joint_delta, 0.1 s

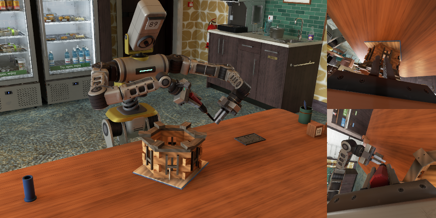R joints 81 27 -73 103 -91 49 -136, 457 87 301, 18 80 -57, 55 -56 -61, 30. L joints 70 61 -73 90 121 -78 114, 444 217 178, -12 -66 -75, 99 -4 -12, 12. Torso joints 395. Base. Camera 1688 -857 827, -80 49 -34, 52 85 1

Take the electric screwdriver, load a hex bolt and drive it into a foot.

R500501501501500499500470 L503504503498503493499500
